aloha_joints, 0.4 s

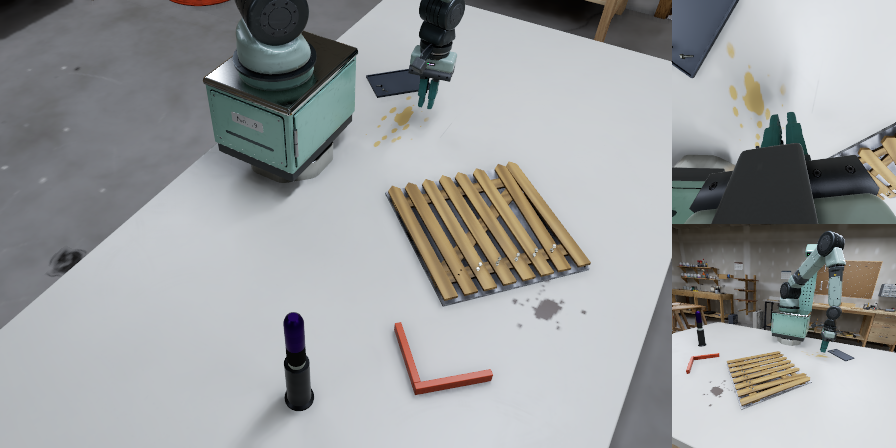R joints -51 46 4 126 -25 14 -24, 211 256 70, -1 -8 -100, 98 22 -3, 11. Camera 681 -920 958, -36 59 -72, 85 52 0
[-0.889, 0.802, 0.079, 2.197, -0.428, 0.240, -0.424, 0.11]

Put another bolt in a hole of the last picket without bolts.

[-1.104, 0.806, 0.096, 2.198, -0.582, 0.258, -0.521, 0.11]
